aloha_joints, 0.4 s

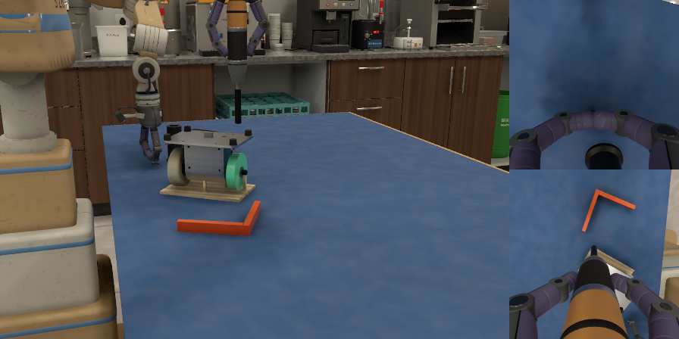R joints 129 37 -125 92 -79 30 -34, 419 -341 1075, 0 1 -100, -99 13 0, 30, tips 0 -23 146, 0 23 146. L joints 77 -6 -118 87 -63 -12 108, 288 50 770, 0 0 -100, -25 97 0, 0, tips 0 5 128, 0 -5 129. Torso joints 538. Base. Camera 153 -1349 1139, 27 92 -27, 96 -29 0
[1.350, -0.098, -2.063, 1.519, -1.093, -0.214, 1.880, 0.00, 0.000, 0.005, 0.128, 0.000, -0.005, 0.129, 2.255, 0.637, -2.183, 1.604, -1.373, 0.517, -0.587, 0.23, 0.000, -0.023, 0.146, 0.000, 0.023, 0.146, 0.538, 0.000, 0.000, 0.000]

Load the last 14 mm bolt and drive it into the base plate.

[1.411, -0.085, -2.043, 1.572, -1.114, -0.177, 1.913, 0.00, 0.000, 0.011, 0.129, 0.000, -0.009, 0.130, 2.255, 0.638, -2.183, 1.605, -1.373, 0.517, -0.587, 0.12, 0.000, 0.002, 0.135, 0.000, -0.012, 0.129, 0.540, 0.000, 0.000, 0.000]
